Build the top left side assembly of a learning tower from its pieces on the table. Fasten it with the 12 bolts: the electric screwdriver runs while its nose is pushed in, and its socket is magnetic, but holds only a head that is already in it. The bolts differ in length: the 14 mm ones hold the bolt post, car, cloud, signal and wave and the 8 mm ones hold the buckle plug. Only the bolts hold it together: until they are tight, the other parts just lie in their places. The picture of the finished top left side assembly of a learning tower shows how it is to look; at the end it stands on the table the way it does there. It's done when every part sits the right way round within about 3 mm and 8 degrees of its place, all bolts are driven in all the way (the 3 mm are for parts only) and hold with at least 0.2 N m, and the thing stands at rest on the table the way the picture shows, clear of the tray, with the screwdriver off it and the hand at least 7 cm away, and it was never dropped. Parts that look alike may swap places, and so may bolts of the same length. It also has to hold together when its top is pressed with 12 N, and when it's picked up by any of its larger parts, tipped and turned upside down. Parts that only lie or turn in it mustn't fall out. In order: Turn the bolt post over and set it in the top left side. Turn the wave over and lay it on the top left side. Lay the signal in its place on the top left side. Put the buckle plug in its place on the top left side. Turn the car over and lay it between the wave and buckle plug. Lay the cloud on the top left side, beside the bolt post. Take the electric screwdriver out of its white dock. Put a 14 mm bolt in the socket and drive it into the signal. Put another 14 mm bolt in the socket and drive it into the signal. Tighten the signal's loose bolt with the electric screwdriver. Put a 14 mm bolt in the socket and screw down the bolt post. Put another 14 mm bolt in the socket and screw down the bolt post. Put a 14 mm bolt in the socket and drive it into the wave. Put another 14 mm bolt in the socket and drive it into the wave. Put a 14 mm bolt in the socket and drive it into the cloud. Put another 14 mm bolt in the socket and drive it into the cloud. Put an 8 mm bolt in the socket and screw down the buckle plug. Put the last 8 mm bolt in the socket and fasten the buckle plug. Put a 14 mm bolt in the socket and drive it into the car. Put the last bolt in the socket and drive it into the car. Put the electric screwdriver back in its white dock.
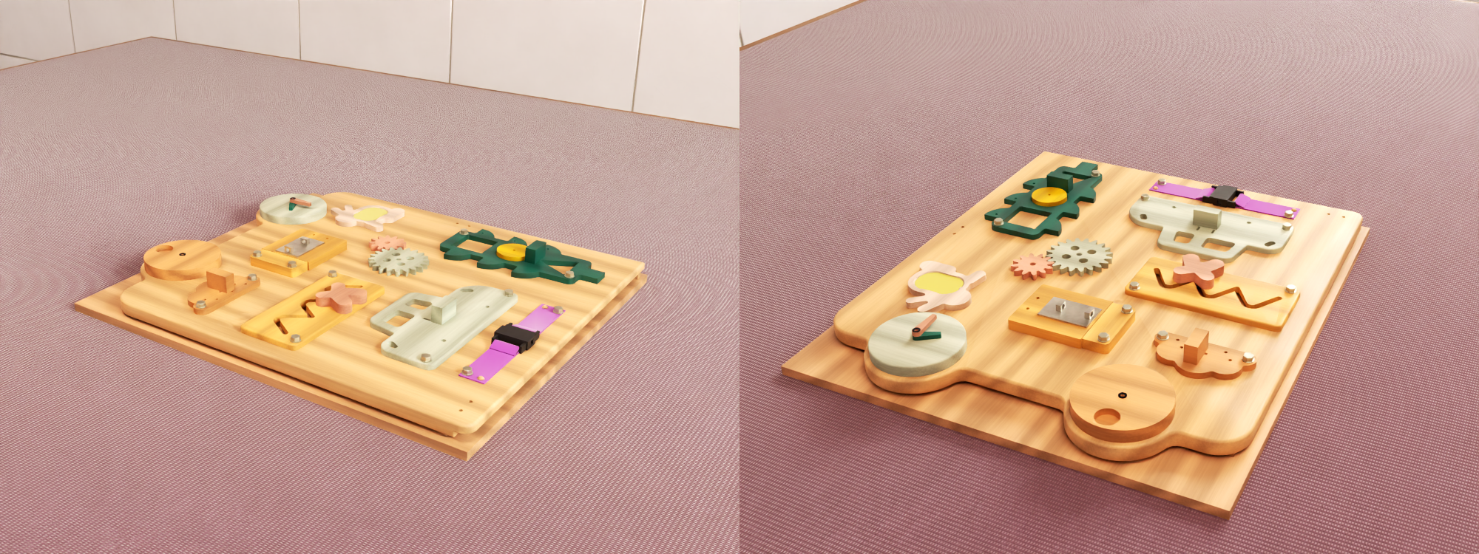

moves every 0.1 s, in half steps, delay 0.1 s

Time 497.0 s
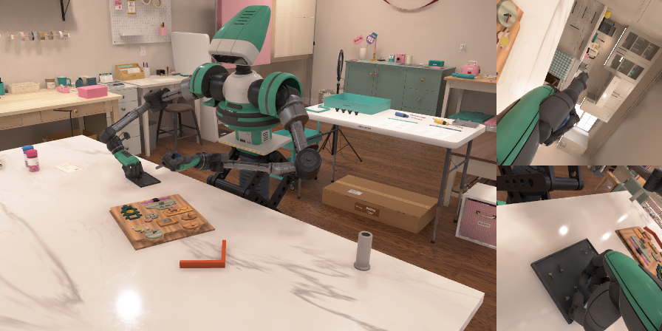C520 R376680697505600498591495459003t517534606i518560608m506543574r490540566l478539559e388608773 L431612602433427487545446571000t566405579i522461575m505463575r489468570l472458573e555635627

R500506500t500501500i500498500
Rt500505500i501495500
hold
Ri501495500
Ri500495500
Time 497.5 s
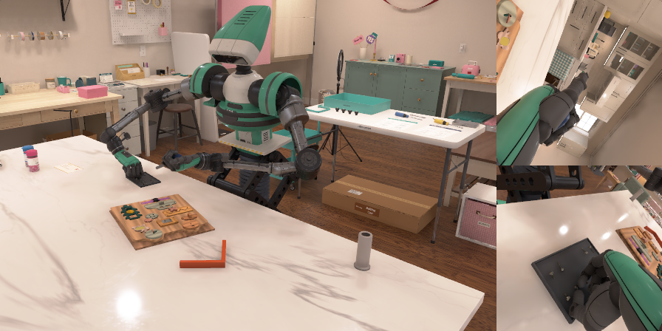C520 R376681697505600498591495458000t518538606i519557608m506543574r490540566l478539559e388608773 L431612602433427487545446571000t566405579i522461575m505463575r489468570l472458573e555635627

R500506500
Rt500501500i500497500
Rt500499500i500499500
Rt500501499i500498499m500500497r500500497l501501498
Rt500502499
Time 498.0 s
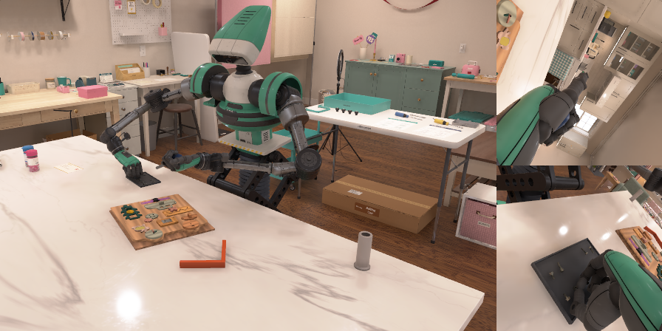C520 R376681697505600498591495459000t518539606i519553607m506543574r490540566l478539559e388608773 L431612602433427487545446571000t566405579i522461575m505463575r489468570l472458573e555635627

Rm500500497r500500497l501500497
Rm500500497r500500497l500500498e514532502
Rm500500497r500500497l500500498
Rm500500497r500500497l500500498
R501504502m500500497r500501498l500501498
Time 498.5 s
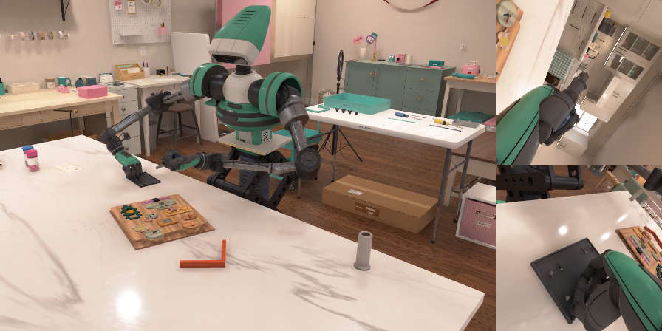C520 R376681697505600498591495458000t518539605i519552607m507543569r490540561l479540555e390612773 L431612602433427487545446571000t566405579i522461575m505463575r489468570l472458573e555635627

Rl500501498
R499502503m500501498r500501499
Rr500501499
R501500502
R501496502r499501499
R501492502i500498499
R500484500t500502499
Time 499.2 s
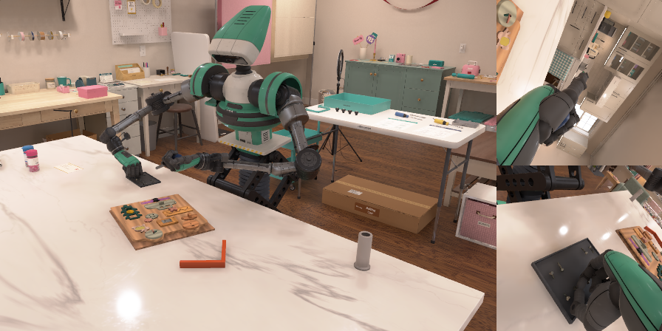C520 R376681697505600498591495459000t518539605i519552607m507544565r490541558l479541553e390611774 L431612602433427487545446571000t566405579i522461575m505463575r489468570l472458573e555635627

R500476500i500497499
R500472500
R502476499
R500482500t500503499
R501488502
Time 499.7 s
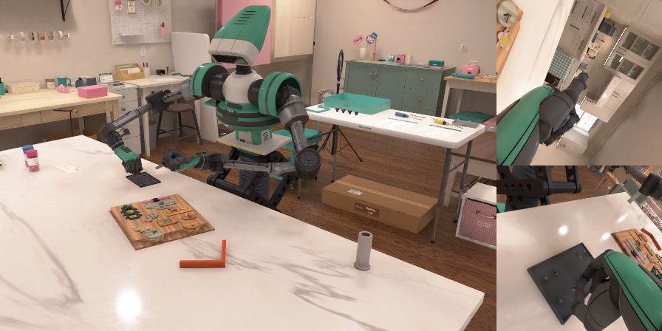C520 R376675697505600498591495459000t517539605i519552607m507544565r490542558l478541553e389609775 L431612602433427487545446571000t566405579i522461575m505463575r489468570l472458573e555635627

R501494502
Ri501497498
hold
hold
hold
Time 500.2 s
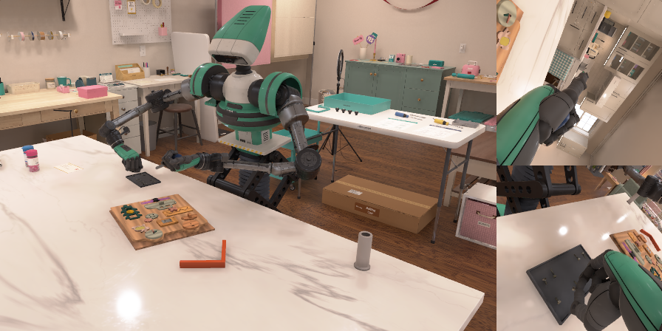C520 R376674697505600498591495459000t517539606i519552608m507544565r490542558l478541553e389609775 L431612602433427487545446571000t566405579i522461575m505463575r489468570l472458573e555635627

hold
hold
hold
Rt501503499
hold
hold
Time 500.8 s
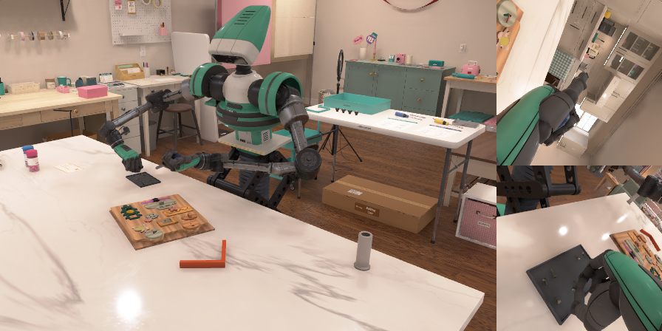C520 R376674697505600498591495459000t518539606i520552608m507544565r490542558l478541553e389609775 L431612602433427487545446571000t566405579i522461575m505463575r489468570l472458573e555635627

hold
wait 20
R502498499
R505494493503504501500
R513488485504510500500
R523480475508520498500
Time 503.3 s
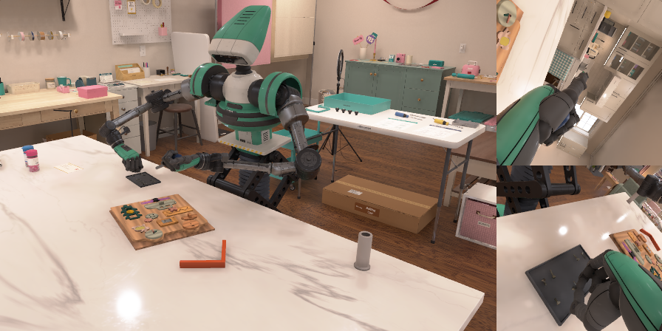C520 R376673696505600498590495457000t518539606i520552608m507544565r490542558l478541553e389609775 L431612602433427487545446571000t566405579i522461575m505463575r489468570l472458573e555635627

R530474465511526499500
R535470458511532499500
R539468456510534497500
R539470456509536496500
R537474457506536495500
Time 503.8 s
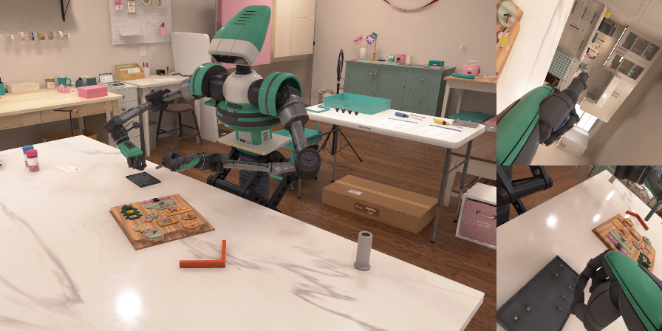C520 R385666687507600507577499436000t518539606i520552608m507544565r490542558l478541553e389608774 L431612602433427487545446571000t566405579i522461575m505463575r489468570l472458573e555635627

R535476458505536493500
R531478460503536492500
R531480463500536491500
R529484463500534491500
R527486464500534491500e497496499
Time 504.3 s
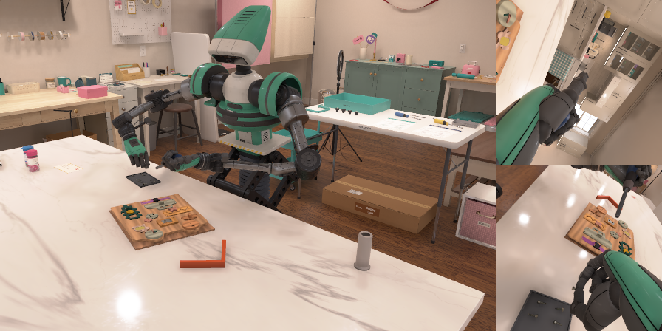C520 R394660676516598508551498414000t518539606i520552608m507544565r490542558l478541553e389609773 L431612602433427487545446571000t566405579i522461575m505463575r489468570l472458573e555635627

R525488465499536489500
R522490467498536487500
R520492468496534487500
R518494469496534487500
R517496471496534487500
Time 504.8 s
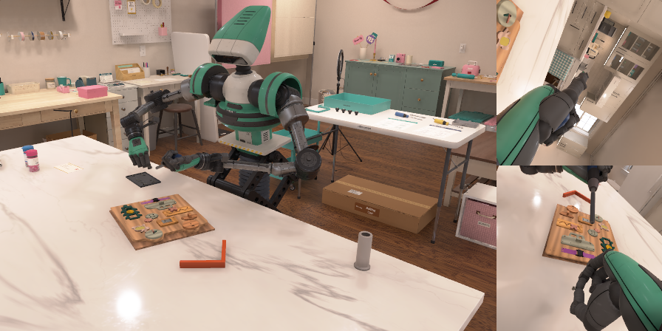C520 R401657667528596500521494402000t518539606i520552608m507544565r490542558l478541553e388609773 L431612602433427487545446571000t566405579i522461575m505463575r489468570l472458573e555635627

R514498473495532485500
R510500475495532485500
R508502476495532485500
R507502479492532484500
R504502480492532484500
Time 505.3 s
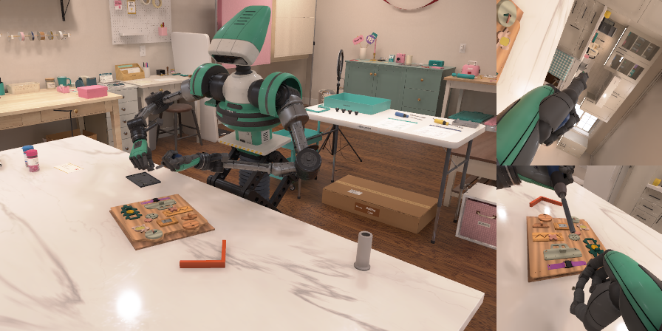C520 R405657659539591486489490401000t518539606i520552608m507544565r490542558l478541553e389611773 L431612602433427487545446571000t566405579i522461575m505463575r489468570l472458573e555635627

R500504482494532483500
R499506485491532482500i500497499
R497508486491530482500
R495510489491530482500
R493510490491530482500
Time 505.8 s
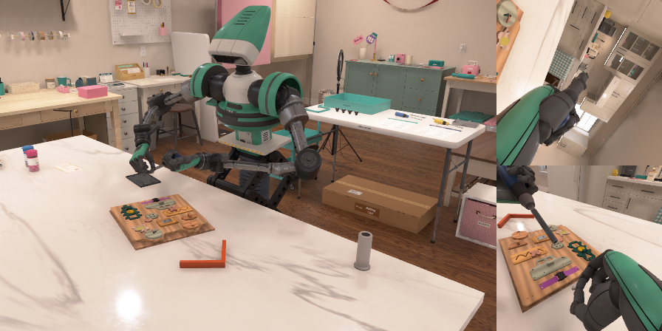C520 R406658653547582468459488410000t518539606i519552608m507544565r490542558l478541553e391614775 L431612602433427487545446571000t566405579i522461575m505463575r489468570l472458573e555635627

R489510492488530481500
R488510493488530481500
R488510495489528483500
R489510496490526485500
R492508497494520487500e521524507
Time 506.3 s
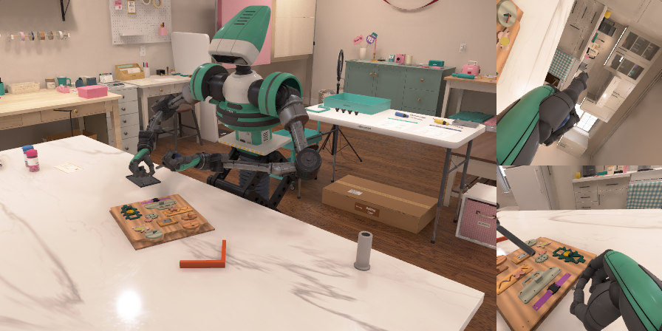C520 R403660650549569447434489425000t518539606i519552608m507544565r490542558l478541553e396620778 L431612602433427487545446571000t566405579i522461575m505463575r489468570l472458573e555635627

R493504499496514491500
hold
hold
hold
hold
hold
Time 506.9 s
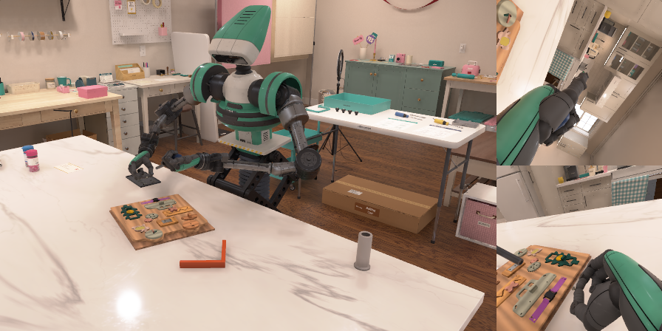C520 R401661649547564440426492433000t518539606i519552608m507544565r490542558l478541553e400624779 L431612602433427487545446571000t566405579i522461575m505463575r489468570l472458573e555635627

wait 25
L499498503502498499500
L494500510502494495500
L486504521501490488500
L476508532499484480500
L468512543500478473500e451522509
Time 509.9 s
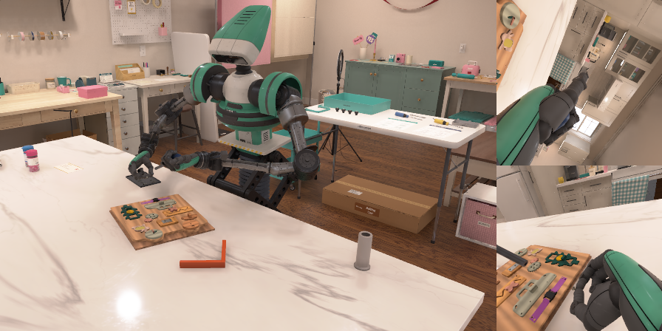C520 R401661649547564440426492433000t518539606i519552608m507544565r490542558l478541553e400624779 L429613604431430484540444573000t566405579i522461575m505463575r489468570l472458573e553636628

L461514548498476470500
L460516546500478473500
L467516537500484482500r500498494
L476514528501492488500
L486510516
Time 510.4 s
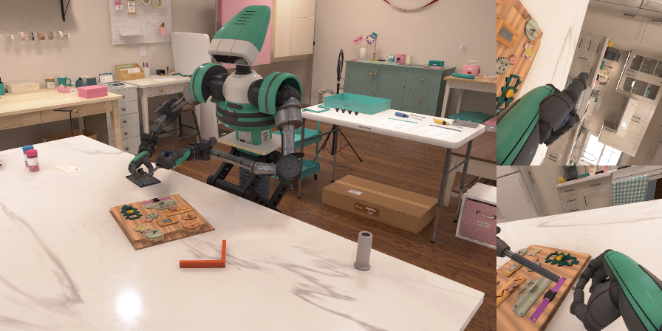C520 R401661649547564440426492433000t518539606i519552608m507544565r490542558l478541553e400624779 L419618614421446471512439579000t566405579i522462575m505463575r489468570l472458573e538643633

L493506508
Lm500498493
hold
hold
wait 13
Rt500503498
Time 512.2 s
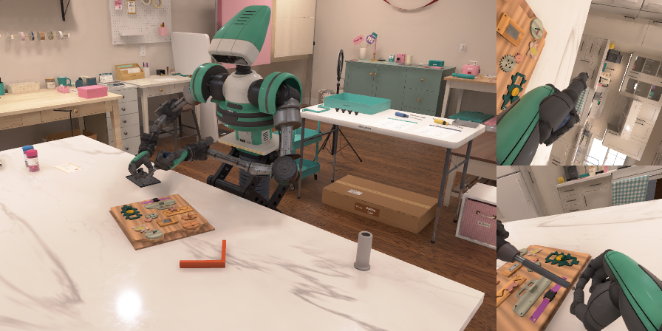C520 R401661649547564440426492433000t518539606i519552608m507544565r490542558l478541553e400624779 L417620617420448470510439579000t566405579i522462575m505463575r489468570l472458573e535644634

hold
hold
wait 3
R502496499
R504494498
R505494497
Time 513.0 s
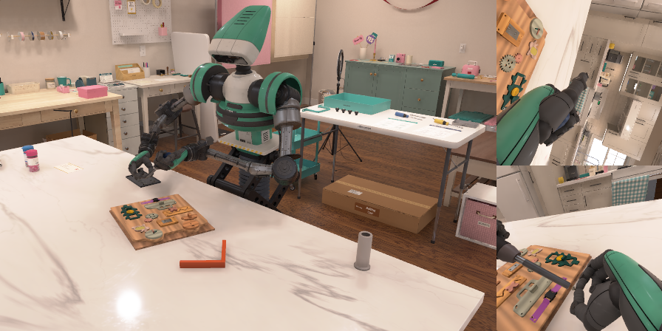C520 R401661649547564440426492433000t518539606i519552608m507544565r490542558l478541553e400624779 L417620617420448470510439579000t566405579i522462575m505463575r489468570l472458573e535644634

R504496498
R504498498
R502496499
R502496499
hold
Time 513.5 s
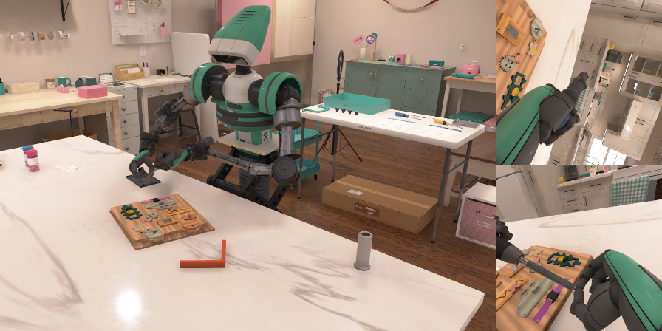C520 R402660649547564440426492433000t518539606i519552608m507544565r490542558l478541553e400625779 L417620617420448470510439579000t566405579i522462575m505463575r489468570l472458573e535644634

hold
R501500497 L501498502500498500500
R501498497
hold
R501496502 Ll500500498
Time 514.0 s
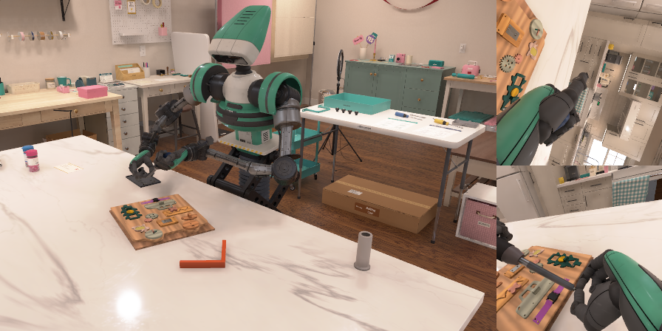C520 R402660648548564440426492433000t517539606i519552608m507544565r490542558l478541553e400625778 L417620617420448469509439579000t566405579i522462575m505463575r489468570l472459573e535644635

Ri501497498
hold
R503500501
Ri500497498
R502498499
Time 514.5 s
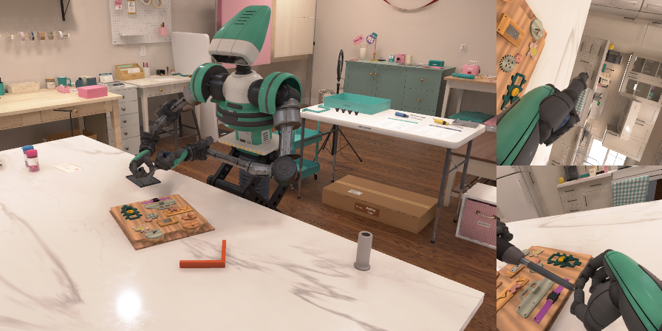C520 R402660648548564440426492433000t518539606i520552608m507544565r490542558l478541553e400625779 L417620617420448469509439579000t566405579i522462575m505463575r489468570l472459573e535644635

hold
hold
hold
hold
R500498500
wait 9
R500500500
R499502503
R497502504
R496502504
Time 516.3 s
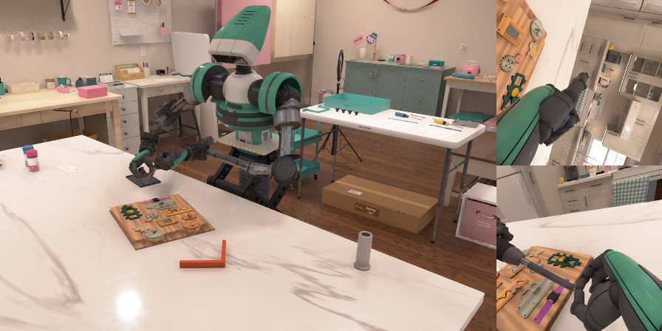C520 R402660649548564440426492433000t517539606i519552608m507544565r490542558l478541553e400625779 L417620617420448469509439579000t566405579i522462575m505463575r489468570l472459573e535644635

hold
hold
hold
hold
hold
hold
hold
hold
L500498500
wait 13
R502500499
R502500495
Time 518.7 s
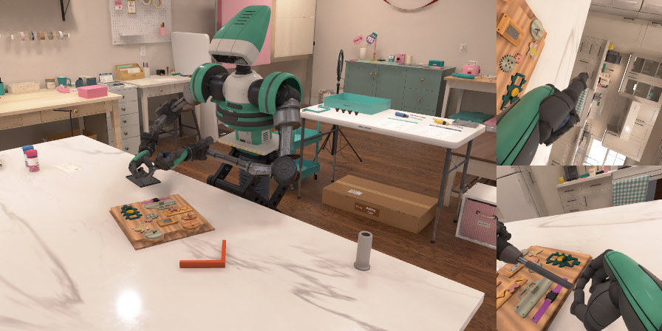C520 R402660649547564440426492433000t517539606i519552608m507544565r490542558l478541553e400625779 L417620617420448469509439579000t566405579i522462575m505463575r489468570l472459573e535644635

R504500494
R502498495
Rt501503499
R502498499
hold
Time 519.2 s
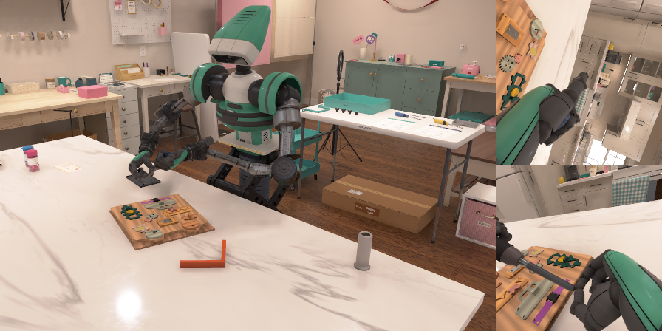C520 R402660648547564440426492433000t518539606i519552608m507544565r490542558l478541553e400626778 L417620617420448469509439579000t566405579i522462575m505463575r489468570l472459573e535644635

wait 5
R502498499
hold
hold
hold
R502496499
hold
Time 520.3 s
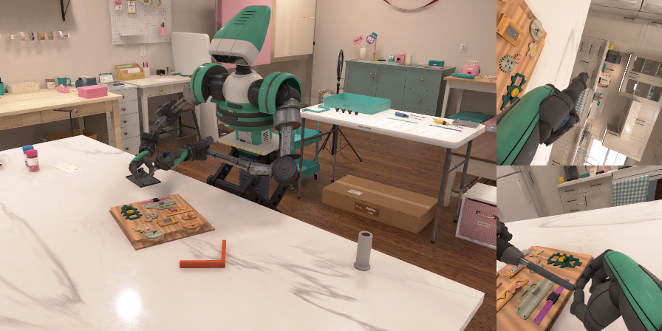C520 R402660647547564440426492433000t518539606i519552608m507544565r490542558l478541553e400626778 L417620617420448470509439579000t566405579i522462575m505463575r489468570l472459573e535644635

hold
R502498499
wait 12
R500498500
R499500503
R497502504
R497504504
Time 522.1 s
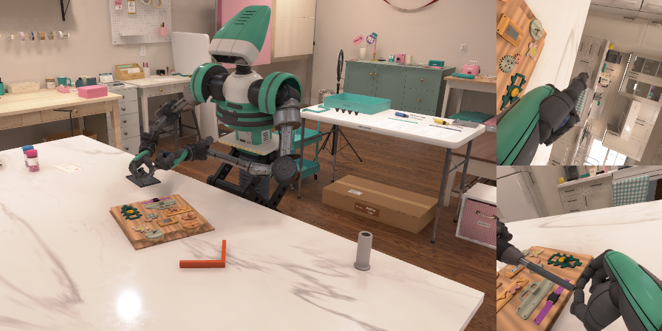C520 R402660648548564440426492433000t518539606i519552608m507544565r490542558l478541553e400626778 L417620617420448470509439579000t566405579i522462575m505463575r489468570l472459573e535644634

hold
hold
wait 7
Rt500503499
hold
hold
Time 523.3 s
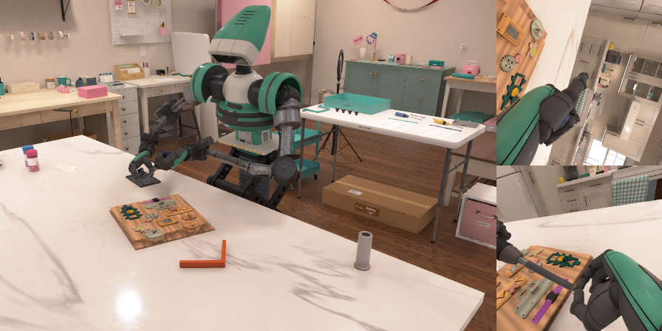C520 R402661648547564440426492433000t518539606i519552608m507544565r490542558l478541553e400625778 L417620617420448469509439579000t566405579i522462575m505463575r489468570l472459573e535644635

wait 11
L500498500500502500500
L499496503496506502500
L497494504494510505500
L496490506489514510500
L497488508484518512500
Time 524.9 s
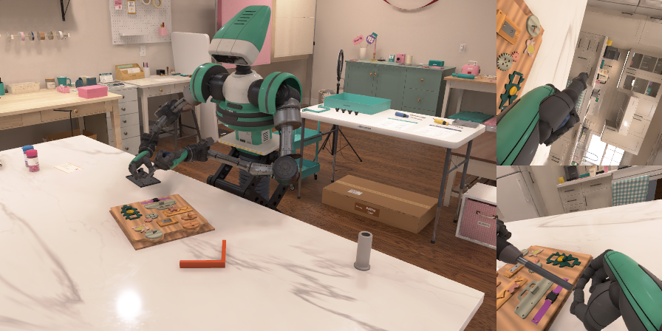C520 R402661648547564440426492433000t518539606i519552608m507544565r490542558l478541553e400625778 L417619617420446474514442580000t566405579i522462575m505463575r489468570l472459573e536644634

Rt500503498 L497488508483522515500e518484478
L499492507485522514500
L499494507489516510500
L501494506494510505500
L502496504496504502500
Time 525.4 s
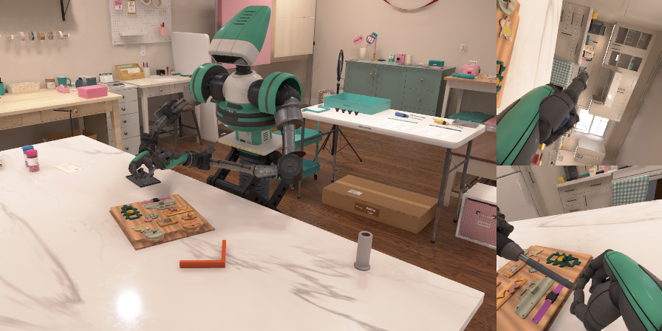C520 R402661648547564440426492433000t518539606i519552608m507544565r490542558l478541553e400625778 L416617620425434496534456583000t566405579i522462575m505463575r489468570l472459573e540640630

hold
L500498500r500498494
hold
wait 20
R501496502
R502492499
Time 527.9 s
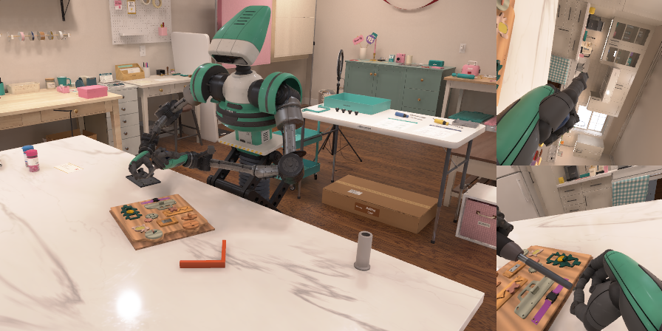C520 R402661648547564440426492433000t518539606i519552608m507544565r490542558l478541553e400625778 L416616620425433498536458583000t566405579i522462575m505463575r489468570l472459573e541640629

R504494498
hold
R502498499
hold
hold
R502500499
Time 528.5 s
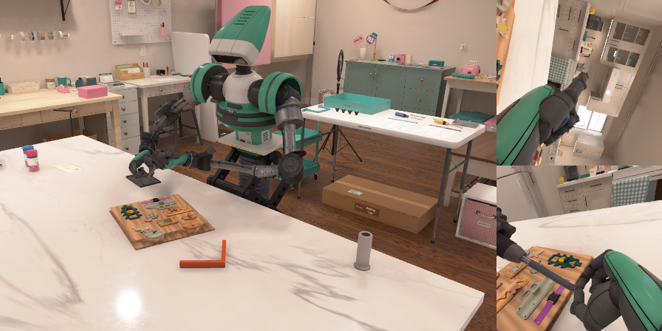C520 R402660648547564440426492433000t518539606i519552608m507544565r490542558l478541553e400626778 L416616620425433498536458583000t566405579i522462575m505463575r489468570l472459573e541640629

hold
R500498500
R501496502
hold
hold
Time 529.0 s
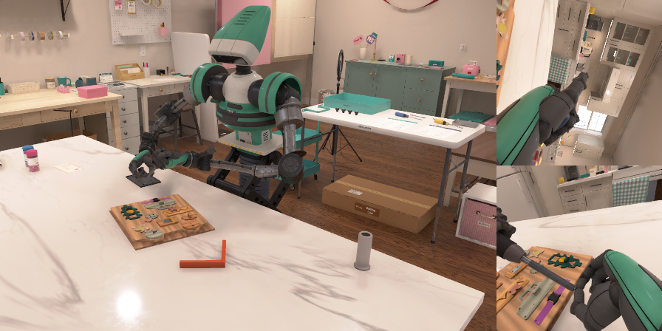C520 R402660648547564440426492433000t518539606i519552608m507544565r490542558l478541553e400626778 L416616620425433498536458583000t566405579i522462575m505463575r489468570l472459573e541640629

R502500499
R502498499
hold
hold
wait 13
R498500501
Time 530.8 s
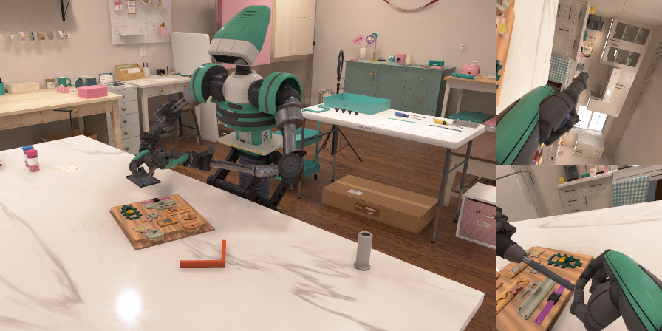C520 R403659648548564440426492433000t518539606i519552608m507544565r490542558l478541553e400626778 L416616620425434498536457583000t566405579i522462575m505463575r489468570l472459573e541640629

R496502502
R497502504
R497504504
R497502504
hold
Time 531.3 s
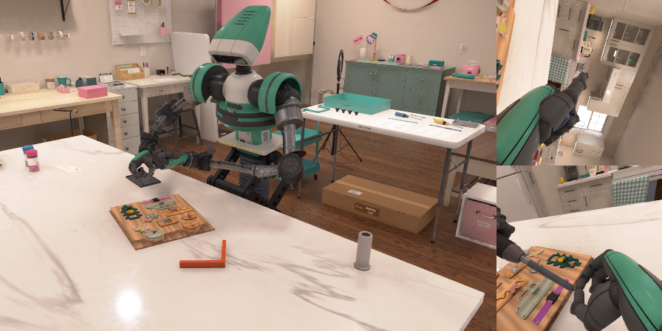C520 R402660648548564440426492433000t518539606i519552608m507544565r490542558l478541553e400625778 L416616621425433498536457583000t566405579i522462575m505463575r489468569l472459573e541640629

hold
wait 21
L502498499502498499500
L505502497505492497500
L509504496511484495500
L513506494515476490500
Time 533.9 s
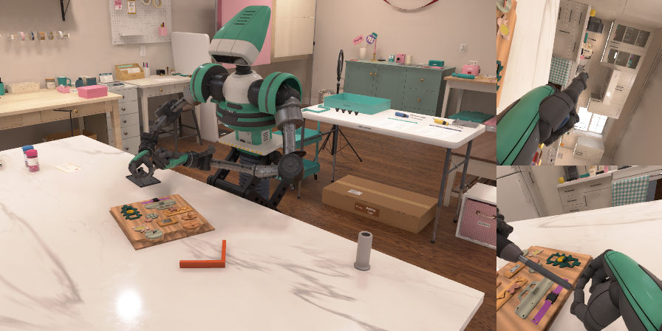C520 R402660648547564440426492433000t518539606i519552608m507544565r490542558l478541553e400625779 L417617620425434495533456583000t566405579i522462575m505463575r489468569l472459573e541641630

L513508494517474489500
L509506496514480493500
L505504497511488495500
L504500498505494497500
hold
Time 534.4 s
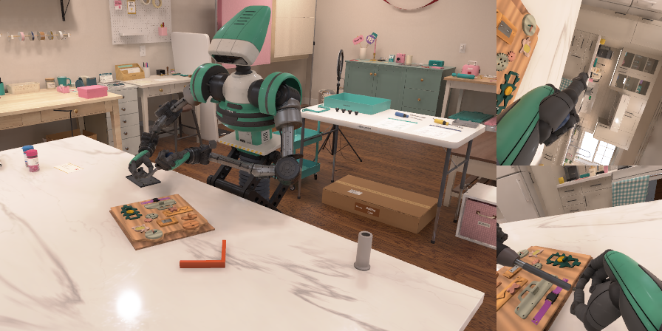C520 R402660648547564440426492433000t518539606i519552608m507544565r490542558l478541553e400625779 L420619618423442473514444581000t566405579i522462575m505463575r489468569l472459573e538645635

hold
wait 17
R502500499
R504500498
R505498497
R505498497
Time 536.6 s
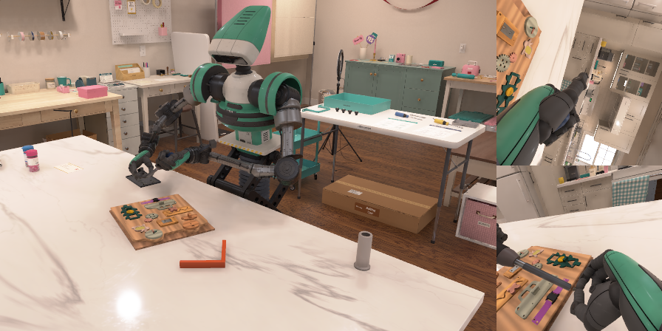C520 R402660648547564440426492433000t518539606i519552608m507544565r490542558l478541553e400626778 L420619618423442473514444582000t566405579i522462575m505463575r489468569l472459573e538645635

R504498498
R502498499
R502496499
hold
R502498499
